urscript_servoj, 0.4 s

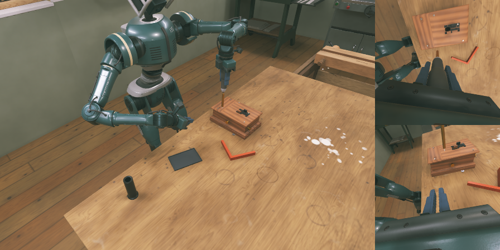R joints 29 53 -47 106 -72 56 -68, 397 -110 147, 0 85 -52, 100 0 0, 9. L joints 94 29 -83 98 -85 99 -44, 450 89 303, -1 -1 -100, 91 -40 0, 35. Torso joints 426. Base. Camera 1065 -764 905, -55 53 -65, 72 70 -5
servoj([0.4978, 0.9270, -0.8131, 1.8579, -1.2507, 0.9718, -1.1813]) # right
rq_move(235) # right
servoj([1.6402, 0.5018, -1.4405, 1.7121, -1.4808, 1.7231, -0.7636]) # left
rq_move(173) # left
set_torso([0.426])
set_base([0.000, 0.000, 0.0000])

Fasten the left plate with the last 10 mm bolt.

servoj([0.7049, 1.1567, -0.8602, 2.0164, -1.4788, 1.2542, -0.8997]) # right
rq_move(234) # right
servoj([1.6164, 0.6306, -1.4458, 1.6046, -1.5325, 1.7193, -1.0804]) # left
rq_move(254) # left
